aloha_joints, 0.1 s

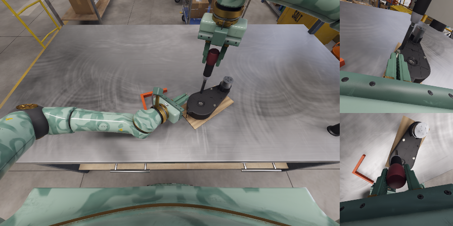R joints 107 31 -88 92 -124 117 42, 531 -137 994, 0 0 -100, -34 -94 0, 34. L joints 64 28 -98 112 -17 -51 -72, 484 -59 852, 68 -69 -24, -69 -71 9, 4. Torso joints 265. Base. Head 0 60. Camera 163 0 1283, 50 0 -87, 0 -100 0
[1.122, 0.496, -1.710, 1.957, -0.293, -0.886, -1.261, 0.03, 1.867, 0.532, -1.538, 1.601, -2.158, 2.035, 0.741, 0.31, 0.265, 0.000, 0.000, 0.000, 0.000, 1.046]

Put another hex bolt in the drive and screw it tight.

[1.127, 0.427, -1.728, 1.874, -0.356, -0.882, -1.264, 0.05, 1.857, 0.532, -1.540, 1.598, -2.157, 2.030, 0.741, 0.22, 0.265, 0.000, 0.000, 0.000, -0.003, 1.044]
